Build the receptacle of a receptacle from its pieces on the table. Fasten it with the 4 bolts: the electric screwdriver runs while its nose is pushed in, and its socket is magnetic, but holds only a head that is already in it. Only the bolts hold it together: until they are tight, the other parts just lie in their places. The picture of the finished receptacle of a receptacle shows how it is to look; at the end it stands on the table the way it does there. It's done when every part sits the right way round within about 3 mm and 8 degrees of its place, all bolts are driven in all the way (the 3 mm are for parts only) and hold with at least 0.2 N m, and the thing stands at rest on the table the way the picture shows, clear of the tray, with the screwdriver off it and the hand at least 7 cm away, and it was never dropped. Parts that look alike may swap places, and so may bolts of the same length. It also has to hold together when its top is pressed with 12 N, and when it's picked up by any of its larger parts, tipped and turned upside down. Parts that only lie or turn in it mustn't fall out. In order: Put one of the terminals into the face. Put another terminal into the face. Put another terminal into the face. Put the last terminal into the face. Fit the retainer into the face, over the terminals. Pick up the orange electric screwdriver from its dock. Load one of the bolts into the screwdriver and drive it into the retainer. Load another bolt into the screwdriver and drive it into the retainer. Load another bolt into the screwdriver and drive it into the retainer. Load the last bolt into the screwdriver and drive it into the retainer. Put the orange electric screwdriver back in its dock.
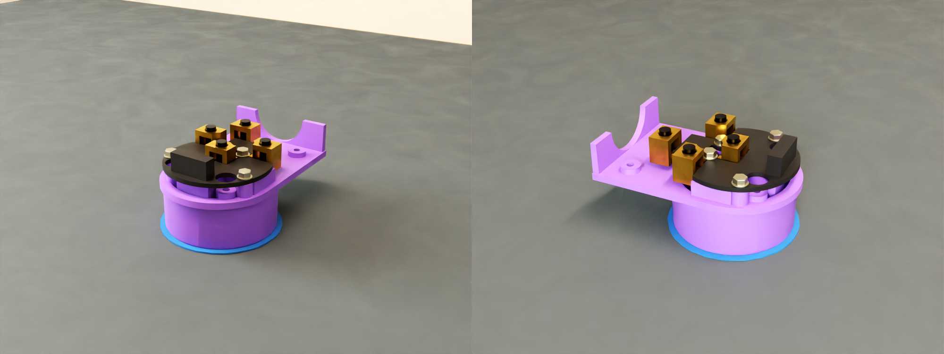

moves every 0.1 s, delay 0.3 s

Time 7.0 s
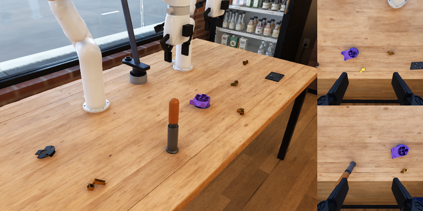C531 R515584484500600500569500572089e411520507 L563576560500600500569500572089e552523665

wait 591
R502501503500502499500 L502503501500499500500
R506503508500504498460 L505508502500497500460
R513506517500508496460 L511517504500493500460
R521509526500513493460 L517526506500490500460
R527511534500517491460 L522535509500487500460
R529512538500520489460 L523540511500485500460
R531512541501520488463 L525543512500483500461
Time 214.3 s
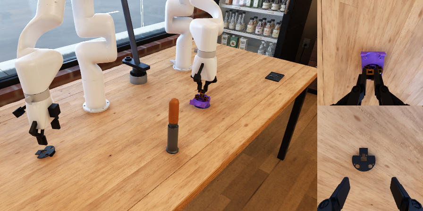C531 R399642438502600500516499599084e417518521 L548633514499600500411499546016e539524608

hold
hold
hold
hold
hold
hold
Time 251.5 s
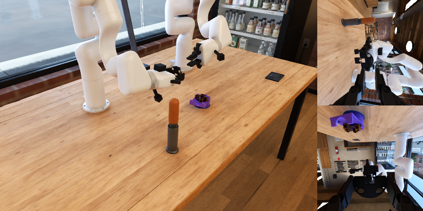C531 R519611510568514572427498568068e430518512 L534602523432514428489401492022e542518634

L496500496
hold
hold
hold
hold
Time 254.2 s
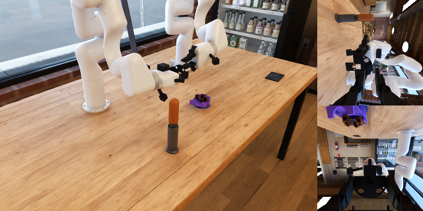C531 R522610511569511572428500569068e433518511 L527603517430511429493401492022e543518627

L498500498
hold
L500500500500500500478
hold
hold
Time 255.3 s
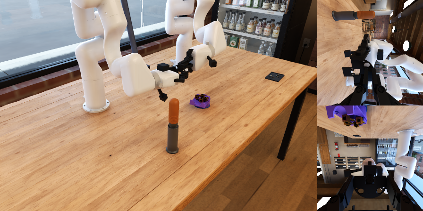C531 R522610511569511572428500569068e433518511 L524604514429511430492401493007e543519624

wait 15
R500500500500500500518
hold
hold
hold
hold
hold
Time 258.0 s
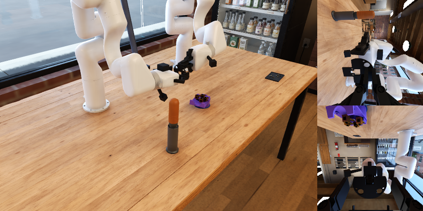C531 R522610511569510572428500569086e433518511 L524603514429510430492401493007e543519624

R485490473493499503466 L505502504498501495500
R487487468487498506500 L507503506496502489500
R493481463481498508500 L510506506494503482500
R497477460476497511500 L510509506492505475500
R499475459473495513500 L510510505492507472500
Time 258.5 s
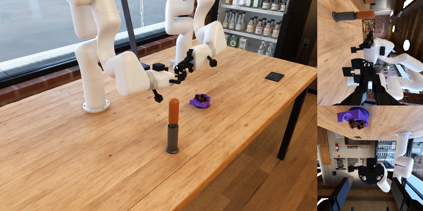C531 R516608503568516571428502569086e429518512 L525604515429512431489401494007e543519625

R500473458472494514500 L509510505492508471500
R500475456472494515500 L509511505491510470500
R500482457472493515500 L509510505491511471500
R500491457473492516500 L510510505492512471500
R500497457474491516500 L510510504493513472500
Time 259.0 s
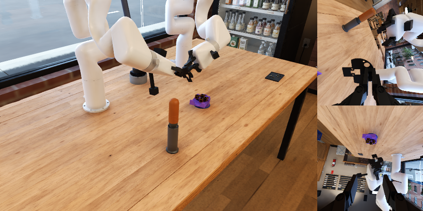C531 R513597483557556560422514561051e418518521 L530609518432532434449415511007e541518630

R500503458475491517500 L510510504494515473500
R501505457475490518500 L509510505494517473500
R501506460477490517500 L509509506494518474500
R501506462479490517500 L509509506495519474500
R500505470483492514500 L510509505496519476500
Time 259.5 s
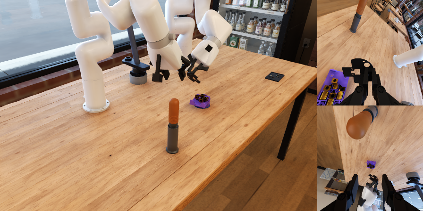C531 R513592460530590531410515542052e424517518 L535614520441557443420453537007e540518633

R501504481488494510500 L510510504497521476500
R500501487492497506500 L510512505498522477500
L510511505499523478500
L511510506500523479500
L511508506500525479500
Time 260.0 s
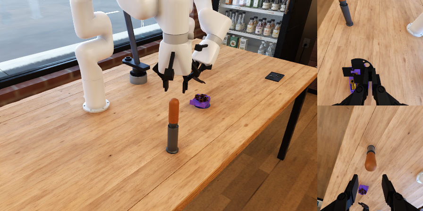C531 R512595442502600503403502525052e433518512 L540619523454577456427495568007e539518633

L511508507501526480500
L509509506502525482500
L510510506503526483500
L511509505505527484500
L513509505506528485500
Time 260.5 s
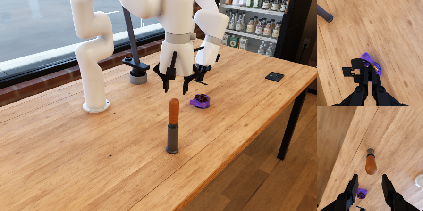C531 R512595441500600500403500524052e434518512 L546624526470591472466517592007e539518631

L511509506507528486500
L509511506507526487500
L508511504506523489500
L506515503505517492500
L504518502504511495500
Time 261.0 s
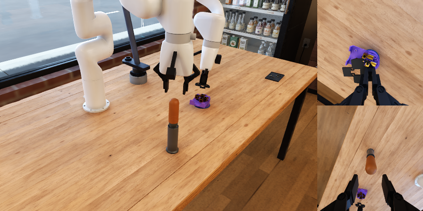C531 R512595441500600500403500524052e434518512 L552629529488599491520511597007e541519626

L501517502502506498500
L500512500
L500507500
hold
hold
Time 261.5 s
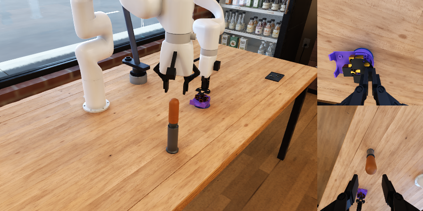C531 R512595441500600500403500524052e434518512 L554637531500600501547500588007e542520619

L500500500
hold
hold
hold
hold
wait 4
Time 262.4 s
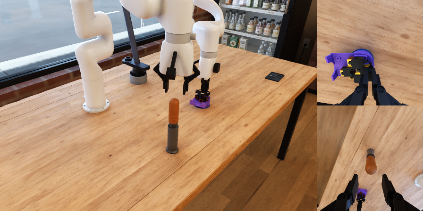C531 R512595441500600500403500524052e434518512 L554639531500600500547500588007e542521618

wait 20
L501502500
L501503500
L501504501
L500503500
L500503500
L500503499
L500503500
L500503501
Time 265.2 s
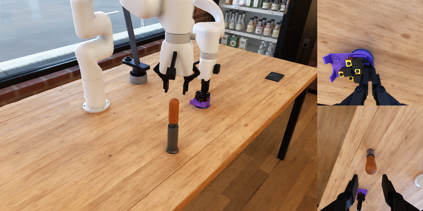C531 R512595441500600500403500524052e434518512 L555641531500600500547500588007e543521617

L500503500
L500504499
L500504499
L501503499
L501503500
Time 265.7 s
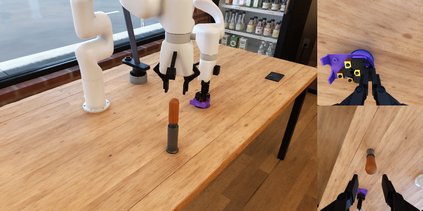C531 R512595441500600500403500524052e434518512 L555642531500600500547500588007e543521616

L501503501
hold
hold
hold
hold
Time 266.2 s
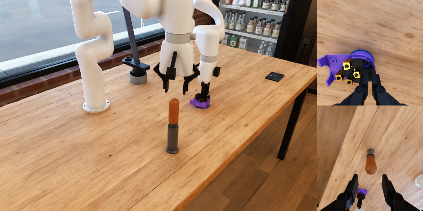C531 R512595441500600500403500524052e434518512 L555644530500600500547500588007e543522615

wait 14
L500501501500500500514
L500501501500500500506
hold
hold
hold
hold
hold
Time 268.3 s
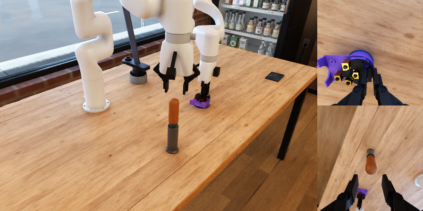C531 R512595441500600500403500524052e434518512 L555644531500600500547500588013e543522615

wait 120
R500502500 L500499500
R499507500 L499494500
R498514500 L500487500500499500500
R498522500 L502480501500497500500
R499528500 L507479504500492500497
R499529500 L514484507499484499500
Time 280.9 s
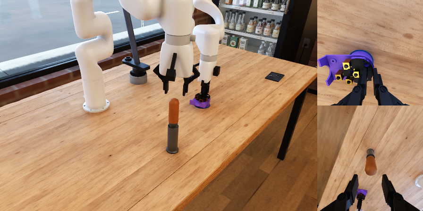C531 R512597441500600500403500524052e434518512 L555642531500600500547500588013e543521616

R500527500 L520491512499476500500
R500525500 L523498515499471500500
R500520500 L524500515499468500500
R500514500 L523502515499467500500
R500509500500500500460 L525500515498467500500
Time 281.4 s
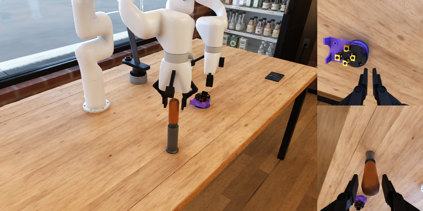C531 R512611441499600500403499524052e436519510 L561634534500600498521502598010e542519623

R500504500500500500460 L524501516498468501500
R500501500500500499460 L526501515498467501500
R500500500500500499460 L525501514498468501500
R500500500500500500462 L524501516498468501500
L525501516498467501500
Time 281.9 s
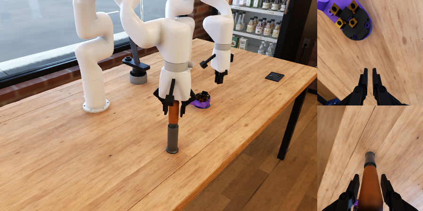C531 R512616441499600500403499524043e438520509 L575635543501600496461505592010e542518628

L523501515498468501500
L525502516498468501500
R500500500 L526501515498467501500
L524501514498468502500
L525501515498468502500
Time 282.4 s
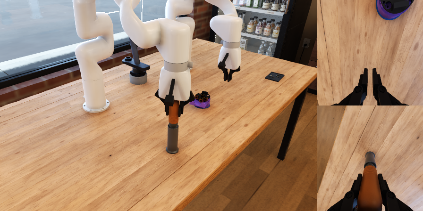C531 R512616441500600500403500524034e438519509 L587636551502600493416506554010e543518631

L524502515497468502500
L524502514497468502500
L525502514497467502500
L525502513498467502500
L525502515497467503500
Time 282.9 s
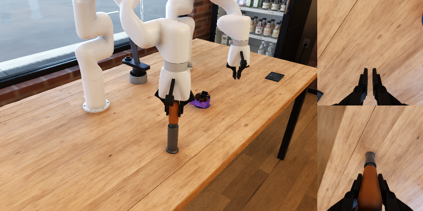C531 R512616441500600500403500524034e437519509 L601636559503599490400503496010e544518632

L524501514497468503500
L525501515497468503500
L525501515497467503500
L524502516497468503500
L525502515497468503500
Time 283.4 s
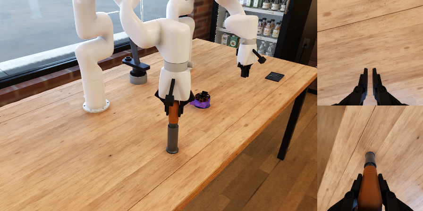C531 R512616441500600500403500524034e437519509 L614637566505599488420496440010e547518632

L524502515497469504500
L525501514497468504500
L527501516496467504500
L524502515496469504500
L525501515497468504500
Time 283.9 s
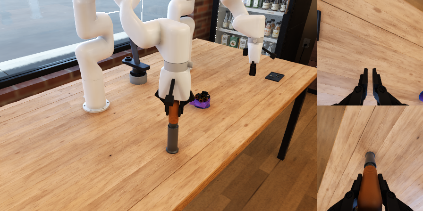C531 R512616441500600500403500524034e437519509 L627638574506599485468488406010e551519630

L525501515497467504500e509504490
L524502515496468505500
L523502515496469505500
L524502516497468505500
L524501515496468505500
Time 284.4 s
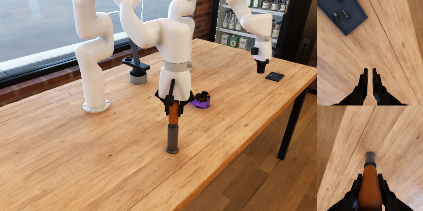C531 R512616441500600500403500524034e437519509 L640639582507598483528481406010e556521626

L523501515496468505500
L524501515496468505500
L524501514496469505500
L524502515496468506500
L524502515496468506500
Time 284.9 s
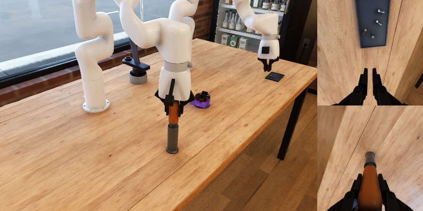C531 R512616441500600500403500524034e437519509 L653640590508598480577481440010e562523622

L525502516496468506500
L525501515495468507500
L524501515495470506500
L523501514496471506500
L519502511497475505500
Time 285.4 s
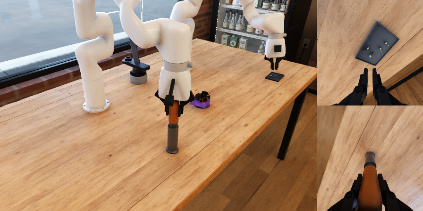C531 R512616441500600500403500524034e437519509 L666641598510597478599489494010e569528618

L514500509497482504500
L508500505498490502500
hold
L501500500500499500500
hold
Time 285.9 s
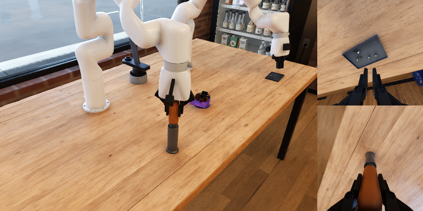C531 R512616441500600500403500524034e437519509 L676641604510596476593499538010e576533615

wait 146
L500501499
L500505497
L500511495500499500500
L501517492
L501520492500499500500
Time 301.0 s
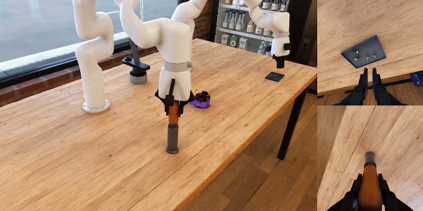C531 R512616441500600500403500524034e437519509 L676641604511596476592500539010e577533615

L500518493500499500500
L499515497
L499512498
L498511499
L500507500
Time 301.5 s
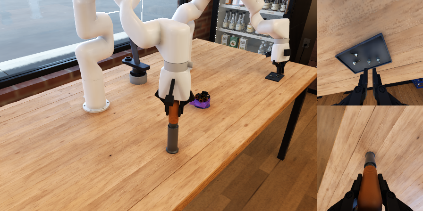C531 R512616441500600500403500524034e437519509 L676649601511597476591500541010e580537612

L501503500
hold
hold
L500500501500500500490
hold
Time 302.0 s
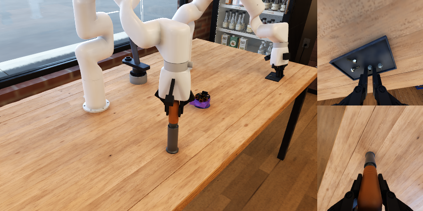C531 R512616441500600500403500524034e437519509 L676654600511597476591500541010e582539611

L500500500
hold
hold
hold
hold
hold
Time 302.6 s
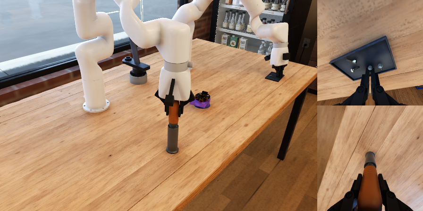C531 R512616441500600500403500524034e437519509 L676654600511597476591500541003e582539611

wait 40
L500498500
L500494499
L499487499
L498481499500502500500
L494478498499507499500
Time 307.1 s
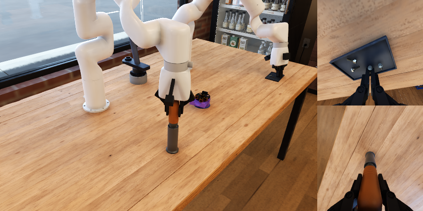C531 R512616441500600500403500524034e437519509 L676653600511597476591500541003e581538611

L488482494499514499500
R500497500 L480487490498521497500
R500493500 L476492487497527496500
R501484499 L473494487496530496500
R502474499 L471495485495532495500
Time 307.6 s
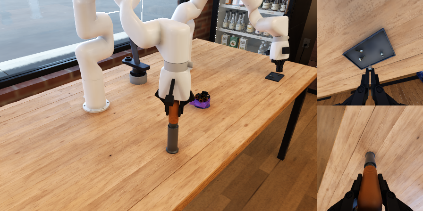C531 R512616441500600500403500524034e437519509 L673644598509596474596498528003e577533614

R502464499 L470495484494532494500
R500461501 L471497485494531493500
R500458501 L472496485493531492500
R499458500 L470498484493531492500
R500461501 L472497486493530492500
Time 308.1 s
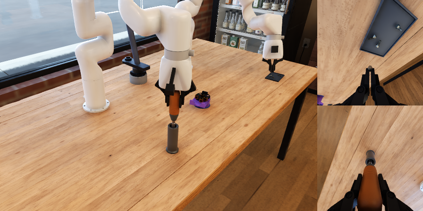C531 R512605441500600500403500524034e435519510 L658641591501593463596488473003e570527621

R502463503500499500500 L471496485492530491500
R507471512500496500500 L472495485491529490500
R512479524500493500500 L472496486491529489500
R518487534500489500500 L471496485491529489500
R523493542500487501500 L471496485490529488500
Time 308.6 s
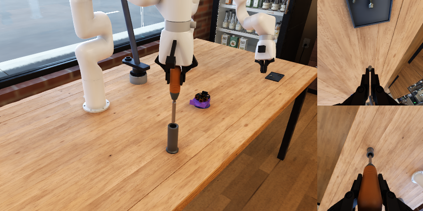C531 R512585442500600500403500523034e432518513 L642639583492588453564468430003e564523626

R526497546500486501500 L471496485489528488500
R527498549500485500500 L470496484488528487500
R526498549500486499500 L471496484488527486500
R526499549500486500500 L471496484488526486500
R527499549500485500500 L470497485487526486500
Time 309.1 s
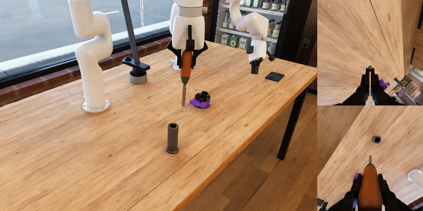C531 R523580463499600500400499501034e432518516 L627637575484581444512445417003e559521629

R527498547500485500500 L470496485486526485500
R525497544500486500500 L472496486486525484500
R525497547501485500500 L471496485485525484500
R526497548500485500500 L470497485485524484500
R526498547500486500500 L471496486485523483500
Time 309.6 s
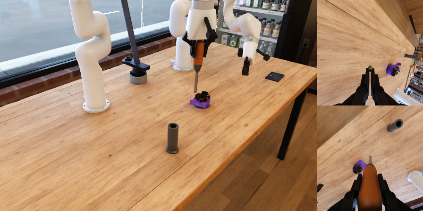C531 R537580487500600499403500475034e434518518 L612635567476572435460432439003e554519631

R526498548500486499500 L471496486484522482500
R525497548500486499500 L471496486484521482500
R524497547500486500500 L471495485483521482500
R525498546500486500500 L472495485483520482500
R525499545500486500500 L471497486483520482500
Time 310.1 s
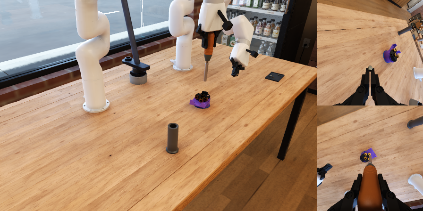C531 R551579513500600500414500450034e443520517 L596633559468562429421441484003e550519633

R524499542500488499500 L472496485482519481500
R521501536500491500500e526513509 L472496485482518481500
R517504527500495500500 L474497487483515483500
R513504518500497499500 L479497491486513486500
R509504510 L485498494490509490500
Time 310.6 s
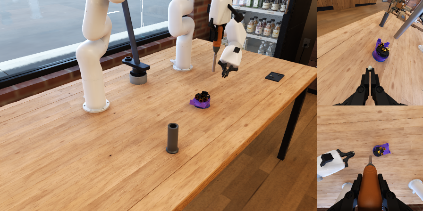C531 R564579537500600499428500430034e458526519 L581631551460551424408473530003e547518633

R506502506 L492498496494505494500
hold
hold
L500500500500500500500
hold
